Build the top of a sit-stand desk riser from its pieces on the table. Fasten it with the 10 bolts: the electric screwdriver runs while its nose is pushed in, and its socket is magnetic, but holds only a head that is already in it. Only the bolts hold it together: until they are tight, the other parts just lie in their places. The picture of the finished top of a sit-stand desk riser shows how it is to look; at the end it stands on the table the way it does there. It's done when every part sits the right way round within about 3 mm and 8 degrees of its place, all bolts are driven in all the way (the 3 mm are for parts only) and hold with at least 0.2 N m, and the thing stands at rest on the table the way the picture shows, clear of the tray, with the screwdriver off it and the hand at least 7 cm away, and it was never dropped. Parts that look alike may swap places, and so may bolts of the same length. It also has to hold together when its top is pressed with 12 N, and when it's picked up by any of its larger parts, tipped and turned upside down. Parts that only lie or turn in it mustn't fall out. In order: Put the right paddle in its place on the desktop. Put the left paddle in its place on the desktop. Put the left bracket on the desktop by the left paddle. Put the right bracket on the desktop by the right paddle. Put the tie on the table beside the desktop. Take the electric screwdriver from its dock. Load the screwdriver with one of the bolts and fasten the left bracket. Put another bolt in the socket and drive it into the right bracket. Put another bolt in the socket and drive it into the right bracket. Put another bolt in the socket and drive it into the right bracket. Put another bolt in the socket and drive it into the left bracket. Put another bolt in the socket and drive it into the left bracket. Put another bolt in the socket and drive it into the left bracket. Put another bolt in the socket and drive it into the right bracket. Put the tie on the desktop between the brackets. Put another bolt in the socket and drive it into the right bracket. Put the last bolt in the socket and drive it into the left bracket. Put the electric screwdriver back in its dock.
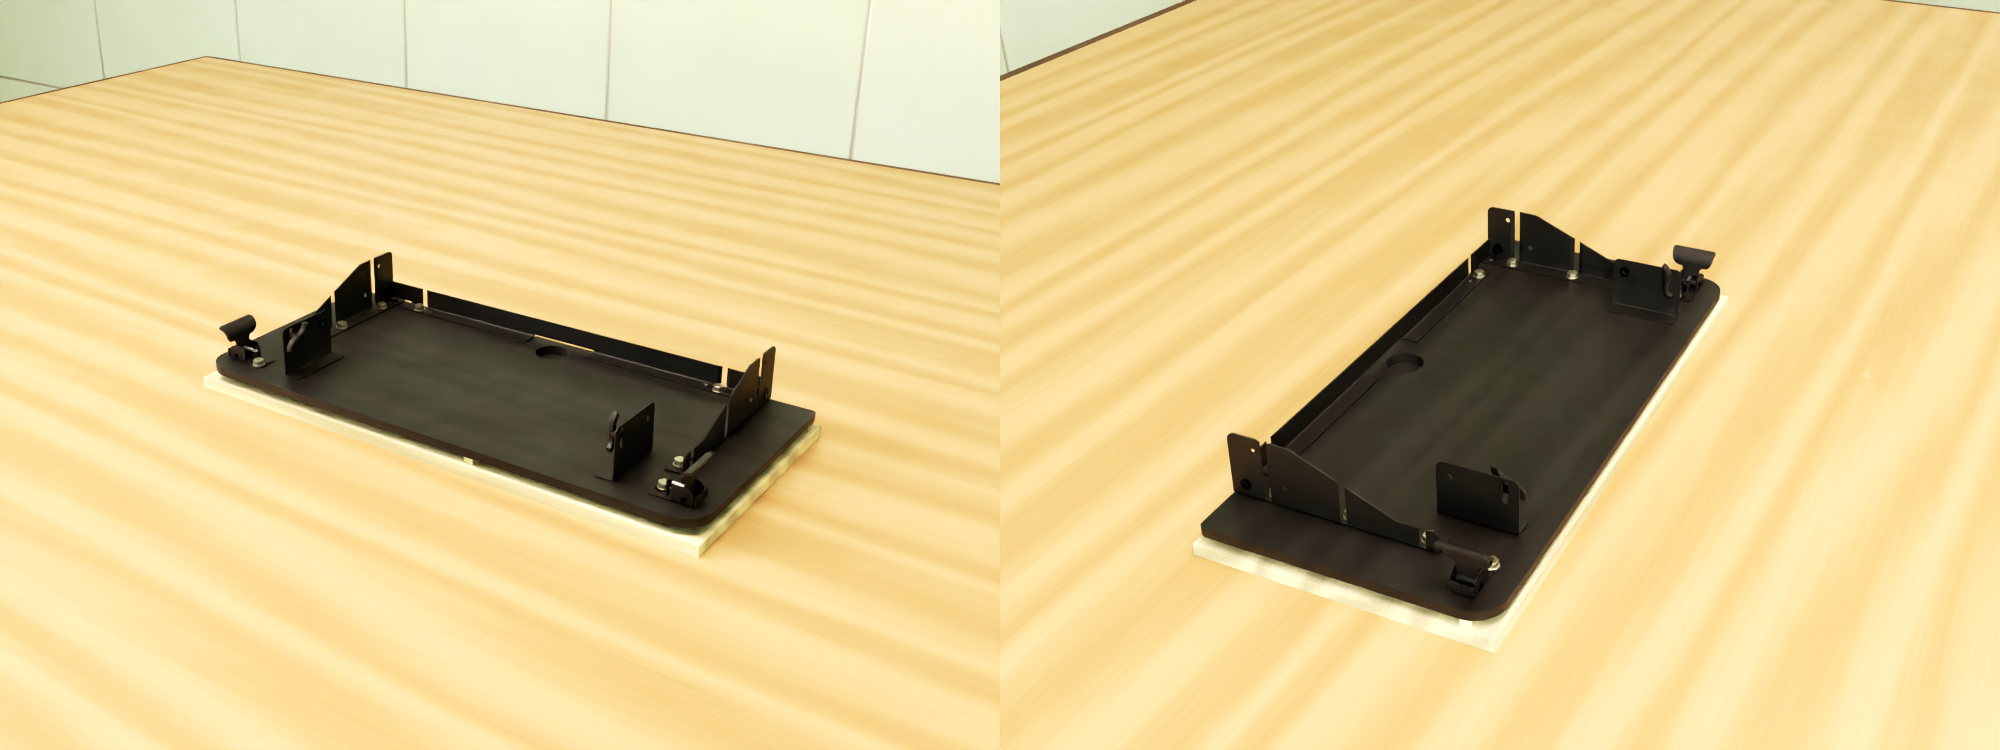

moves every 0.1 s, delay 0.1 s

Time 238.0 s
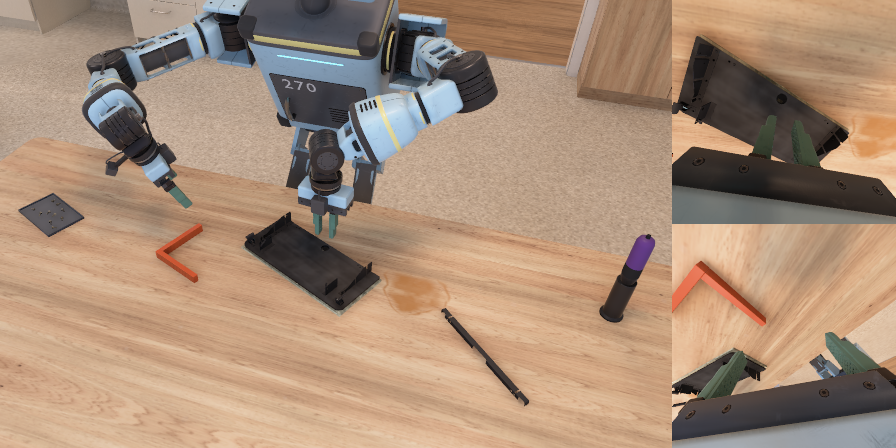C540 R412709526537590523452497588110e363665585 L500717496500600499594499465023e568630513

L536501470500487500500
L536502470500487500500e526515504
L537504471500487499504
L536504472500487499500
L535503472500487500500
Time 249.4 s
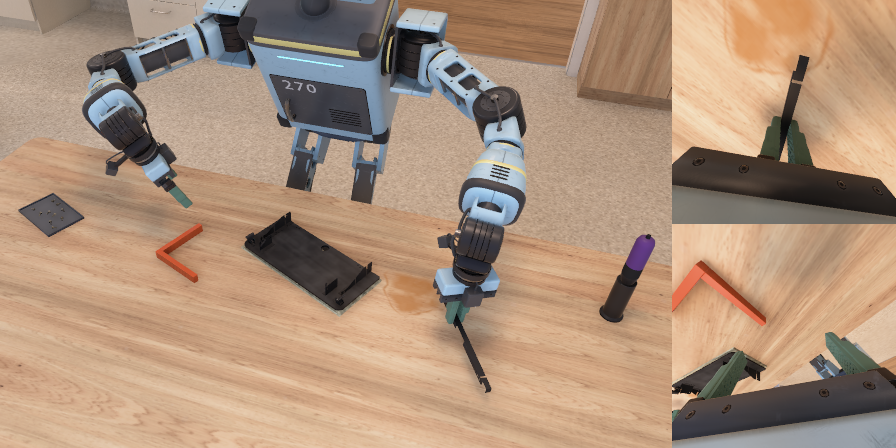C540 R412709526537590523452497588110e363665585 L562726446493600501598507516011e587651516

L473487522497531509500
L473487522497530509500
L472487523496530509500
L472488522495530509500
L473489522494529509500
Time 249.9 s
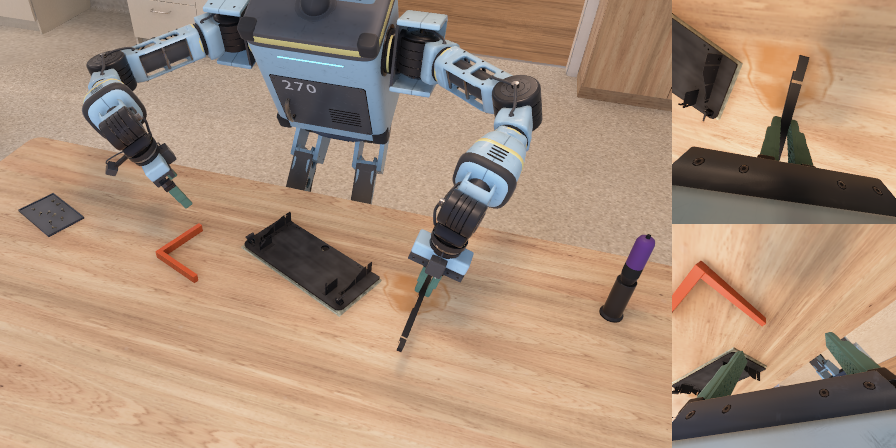C540 R412709526537590523452497588110e363665585 L547719458478597503588522458011e596647521

L473490522493529510500
L474489523492529510500
L474489524491528510500e509499506
L473490524490528510500
R506499499499497499500 L472491523490528510500
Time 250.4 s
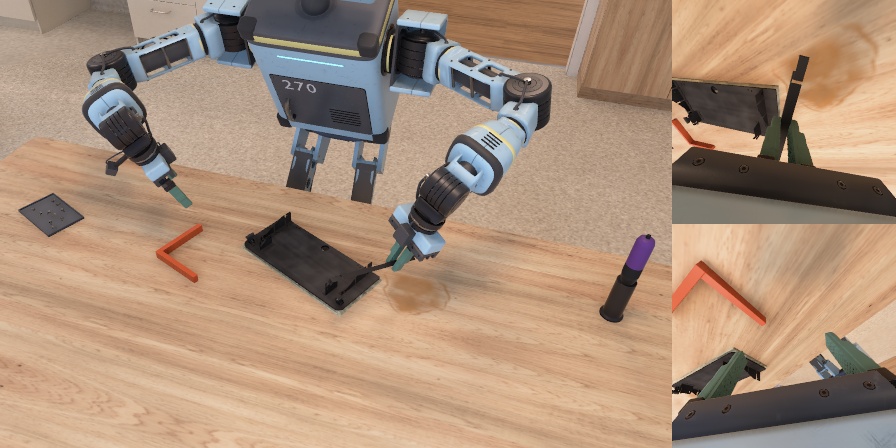C540 R412709526537590523452497588110e363665585 L532713471463593505547524415011e602647525

R515498498499493496486 L473493522489528510500
R527495494499489493500 L473493521488527510500
R539493491498485490463 L473492522487526510500
R545490490497482488500 L474492522486526510500
R547489491496481487467 L474491522485526511500e502502501
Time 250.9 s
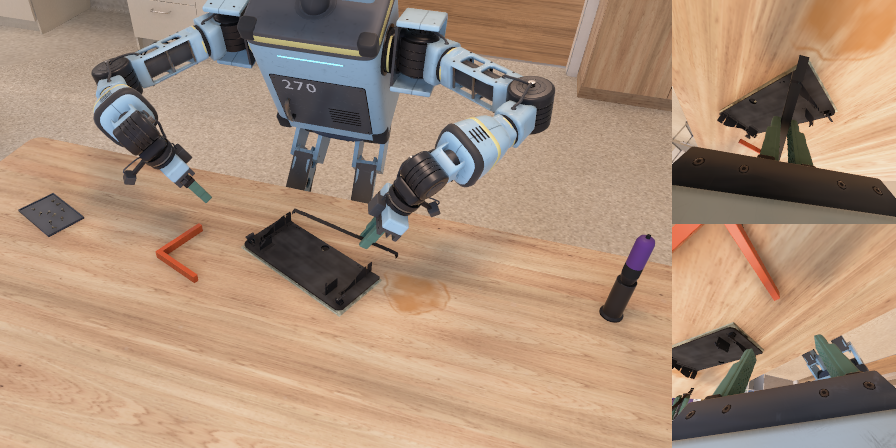C540 R426707523543586528436507577075e368666579 L516708483449586507494505400011e604649526

R548488491495481486500 L473492523485526511500
R548488491495482485468 L473493523484525511500
R548489491495483485500 L474494522483524511500
R549491492494483484480 L475496521483524511500
R549490491494483484500 L474496520482523511500
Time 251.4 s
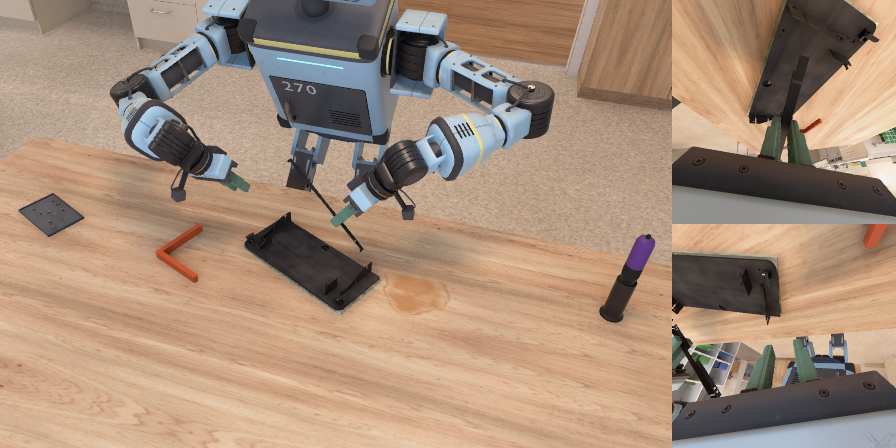C540 R452700519554576538419533549020e383671565 L502705496437577510451470418011e604652526

R548490490494484484500 L474497521482521511500
R548491490493485484500 L479498519484518510500
R547491490492486484500 L484499515488513507500e496503498
R540491491493488486500 L490500509493508504500
R529493493495491489500
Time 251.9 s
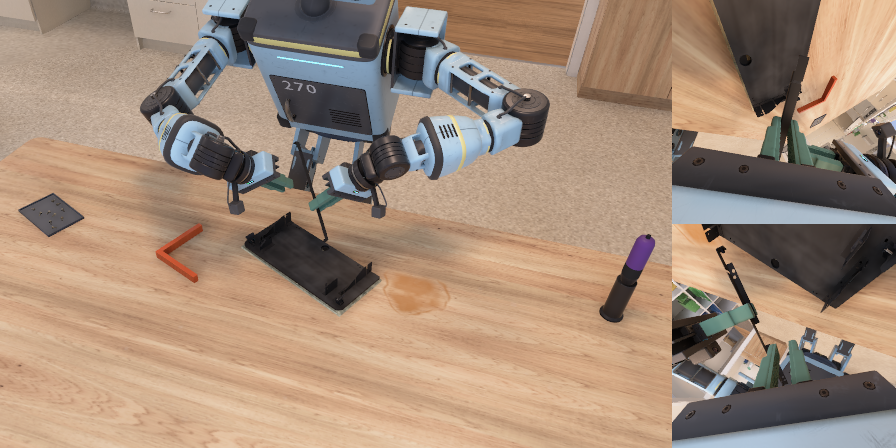C540 R478695513562563546424562518015e403673554 L490703505428569511436441451011e602656525

R517497496498495493500
hold
L500499500500500500500
hold
hold
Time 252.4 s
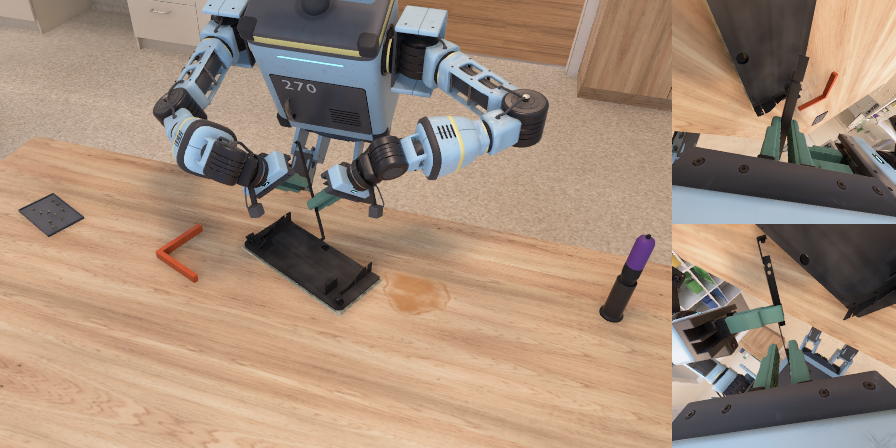C540 R484693512564559549428569511015e412673551 L490704506428568512435440452011e601656524

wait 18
R503502501
R507505503
R509507505500500501500
R507507505
R505505504
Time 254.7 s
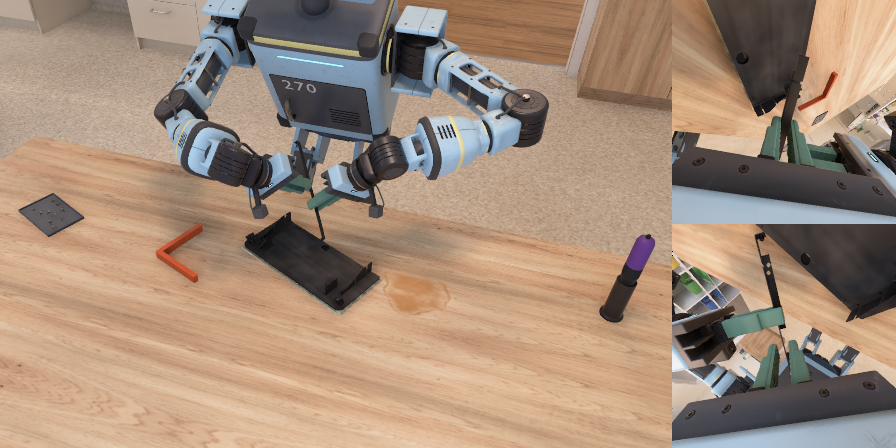C540 R487695513564560548428568512015e412674552 L490704506428568512435441452011e601656524

R503503503
R503502502
R502502501
R502502501
hold
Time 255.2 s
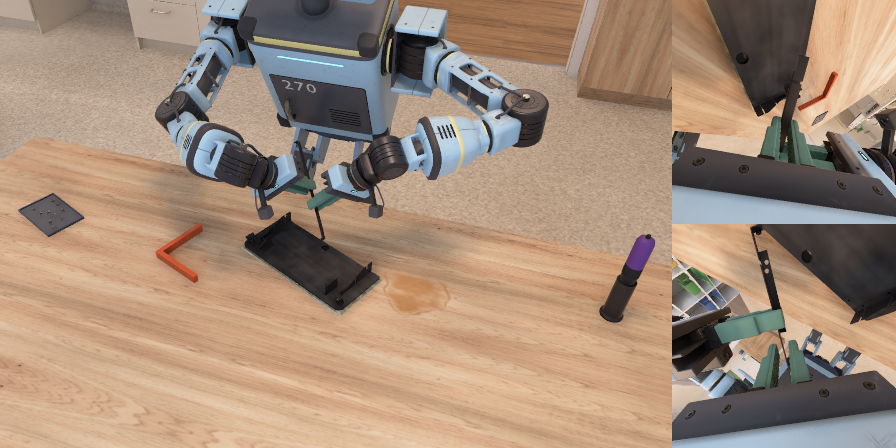C540 R489697515564560548428568512015e412675552 L490704506428568512435441452011e601656524

R501500500
R501500500500500500485
hold
hold
hold
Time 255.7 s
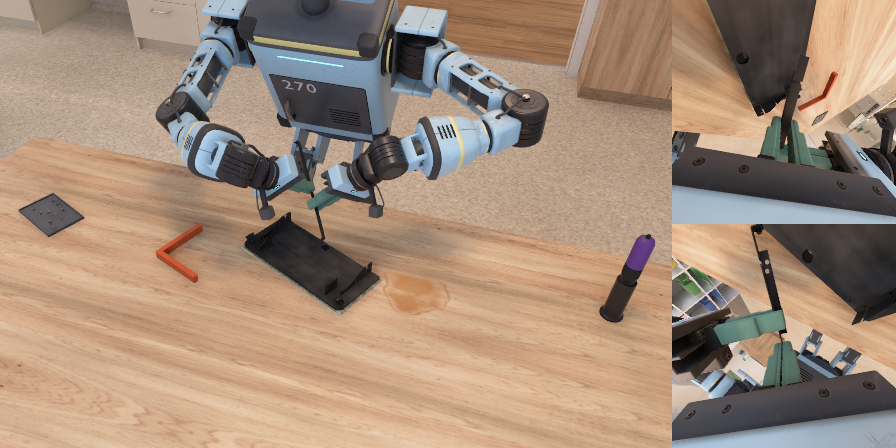C540 R489697515564560548428568512000e412676552 L490704506428568512435441452011e601656524

hold
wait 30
L500500500500500501514
hold
L500500500500500500507
hold
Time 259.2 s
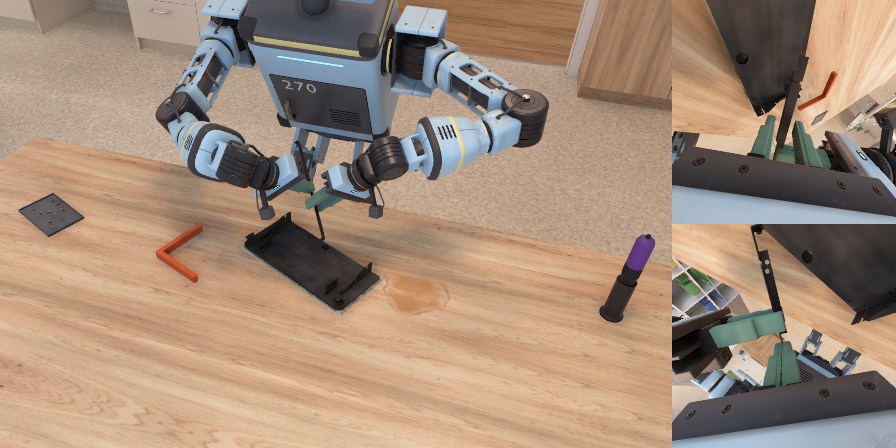C540 R489698515564560548427568512000e412676552 L490704506428568512436440452025e602656524

hold
hold
hold
hold
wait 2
L501499500
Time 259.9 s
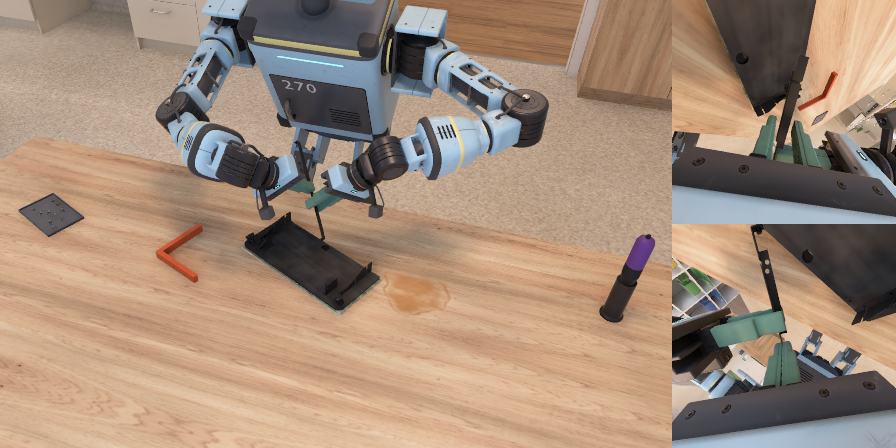C540 R489697515564560548428568512000e412676552 L490704506428568512436440452022e601656524

L506495499
L512489498
L519486494499500496500
R500500500500499500500 L526485489498500490500
R495498496496497502500 L532486482497500483500
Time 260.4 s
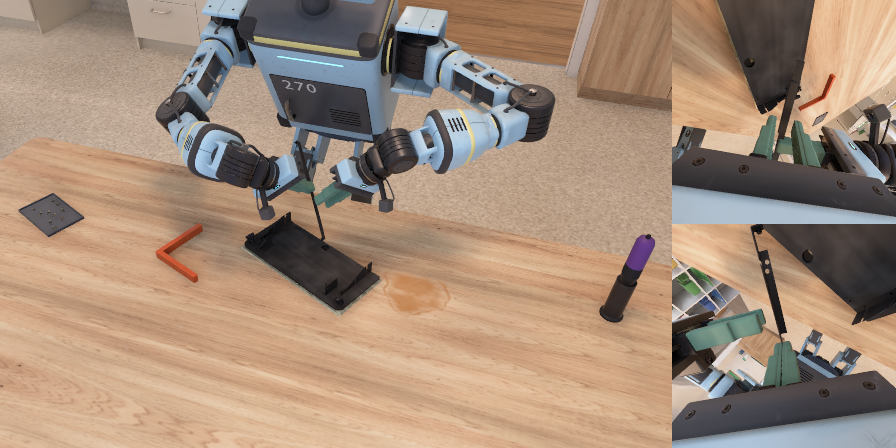C540 R489697515564560549428568512000e412676552 L496699504431572511433443453022e605654527

R489496491490495504500 L536487477497500478500e496477498
R481500483483491507500e497481495 L531490479497500480500
R475508476478488509500 L522493484497500485500e493486496
R472516474477486511500e500485496 L513498491499500491500
R472517473476484512500 L503497496499500497500e497493499
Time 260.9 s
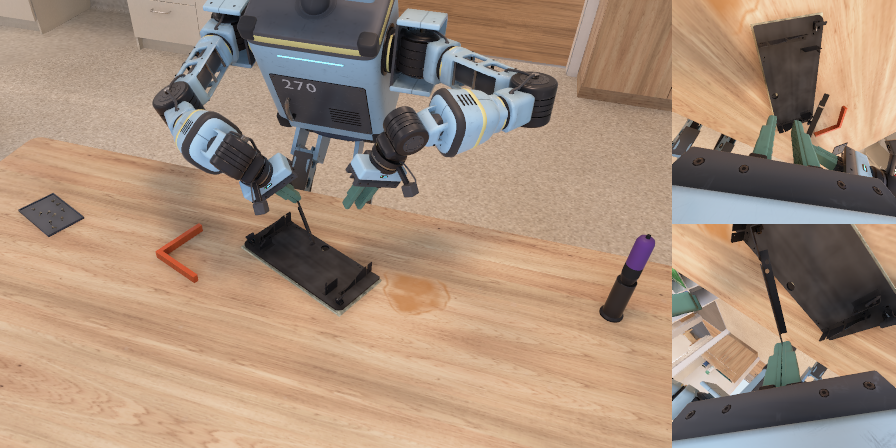C540 R480699506549579538421558481000e412668550 L512692494457590507418464455022e604646526

R471530474478483514500e500495497
R471529472478482515500 Le500497500
R471537475481482516500
R473534475483483515500
R476541480487485514500
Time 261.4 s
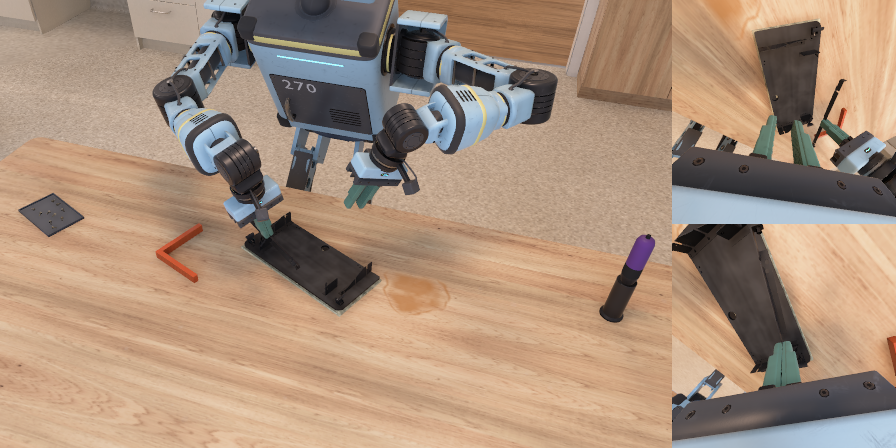C540 R464715492516598512424520438000e413663549 L512693494458591507418465455022e603644526

R481540483489488512500 L500500499
R490532491493493507500
R496523498497497503500
R499512500
hold
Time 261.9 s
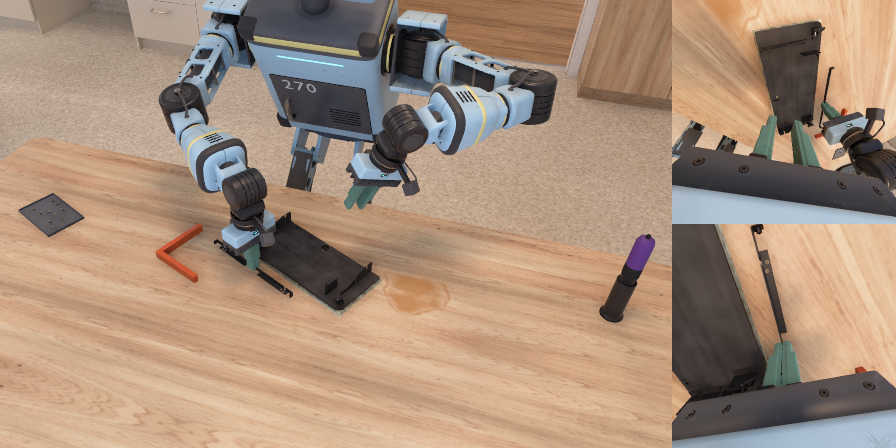C540 R457732486500600500433500425000e415668550 L512693494458591507418465455022e603644526

R500501500
hold
hold
hold
hold
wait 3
